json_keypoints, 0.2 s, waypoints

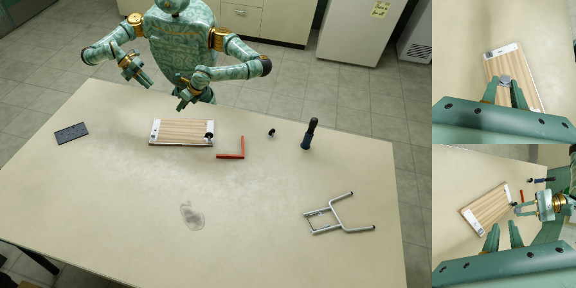R 509 9 998, 3 74 -68, -11 68 73, 20. L 537 176 927, 15 -48 -86, -94 19 -27, 26. Base. Camera 1450 644 1854, -62 -20 -76, -31 95 1
{"right": {"points": [505.3, -79.0, 1079.7, 510.9, -4.4, 983.7, 506.6, 22.8, 1013.1]}, "left": {"points": [518.7, 233.4, 1030.8, 515.3, 180.4, 920.7, 558.8, 171.4, 933.4]}, "base": [0.0, 0.0, 0.000]}

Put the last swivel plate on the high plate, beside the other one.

{"right": {"points": [505.6, -79.2, 1079.6, 511.2, -4.6, 983.7, 506.9, 22.6, 1013.0]}, "left": {"points": [514.5, 195.5, 1034.3, 520.2, 127.7, 935.0, 539.2, 124.2, 940.4]}, "base": [0.0, 0.1, 0.001]}
